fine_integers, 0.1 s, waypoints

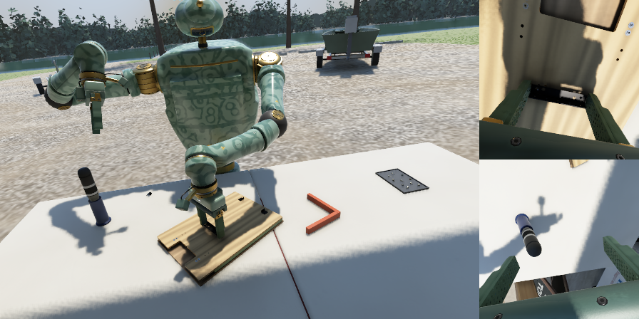R 439 -290 323, 42 0 -91, 75 56 35, 110. L 569 24 41, 0 0 -100, -72 -69 0, 71. Base. Camera 1155 159 534, -90 -5 -44, -2 100 -9
43875,-29030,32333,12804,24231,2805,11000,56910,2437,4065,28867,-12364,-64,7094,0,0,0

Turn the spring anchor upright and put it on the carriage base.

43904,-29008,32423,12830,24146,2934,11000,56960,2250,3394,28904,-12273,-34,6082,16,9,-10
